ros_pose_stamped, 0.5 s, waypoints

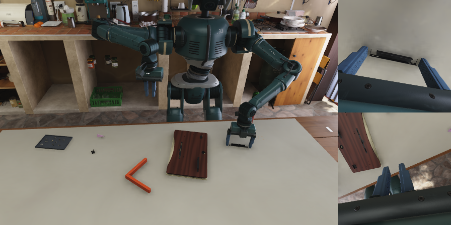R 372 -300 1048, 1 1 -100, -25 -97 -1, 19. L 432 143 772, 0 0 -100, 24 97 0, 103. Base. Camera 1274 -316 1543, -83 10 -55, 10 99 2
right_pose: {position: {x: 0.3724, y: -0.2996, z: 1.0482}, orientation: {x: -0.992, y: 0.124, z: -0.002, w: 0.003}}
right_gripper: {position: 0.0188}
left_pose: {position: {x: 0.4318, y: 0.1426, z: 0.7722}, orientation: {x: 0.121, y: 0.993, z: -0.001, w: 0.002}}
left_gripper: {position: 0.1032}
base: {forward: 0.0000, left: 0.0000, turn_left: 0.000}

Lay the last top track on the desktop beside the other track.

left_pose: {position: {x: 0.4316, y: 0.1414, z: 0.7724}, orientation: {x: 0.121, y: 0.993, z: -0.002, w: 0.002}}
left_gripper: {position: 0.0867}
base: {forward: 0.0001, left: 0.0000, turn_left: 0.000}
